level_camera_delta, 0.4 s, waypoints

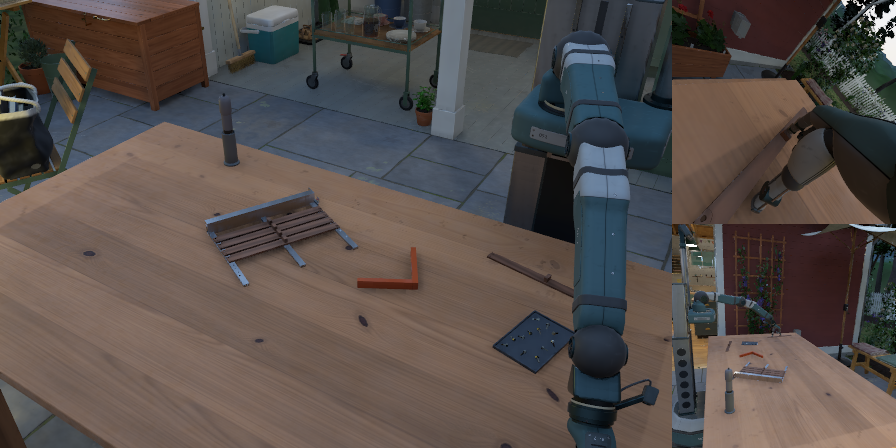R 358 860 530, 0 100 -3, -22 -3 -98, 71, tips 15 -12 123, 15 105 124, 7 44 74. Base. Camera 880, -1 55 83, 100 1 0

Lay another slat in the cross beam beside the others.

R513499530500499500499t500500500i500502500m500500500 B500500500
